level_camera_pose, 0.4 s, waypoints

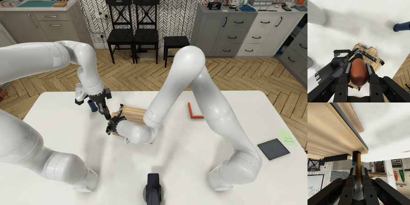R -237 684 407, -63 59 51, -64 -1 -77, 10. L -244 557 414, 0 100 1, -33 -1 94, 34. Camera 1581, 0 77 63, 100 0 0
R441671352437559551436499423010 L439639353500600501467499594034

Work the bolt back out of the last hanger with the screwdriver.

R441671352438559551436499423006 L439639353502600502508498600000
